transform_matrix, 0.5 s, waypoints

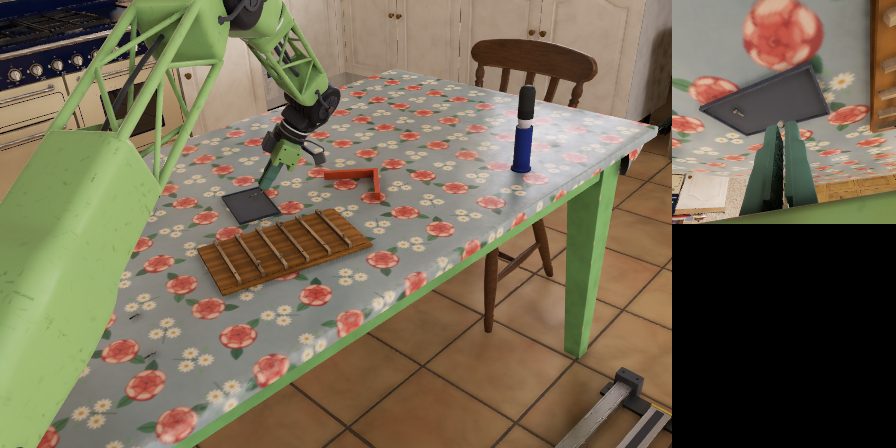R 1017 -60 51, -7 54 -84, -96 -27 -10, 5. Base. Camera -150 -360 633, 86 10 -50, 8 -99 -7
matrix: 0.277 -0.958 -0.069 1.017 -0.796 -0.270 0.542 -0.060 -0.538 -0.095 -0.838 0.051; gripper: 0.005
base: 0.000 0.000 0.000

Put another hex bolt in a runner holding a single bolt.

matrix: 0.186 -0.976 0.111 0.916 -0.982 -0.186 0.016 -0.138 0.005 -0.112 -0.994 0.052; gripper: 0.000
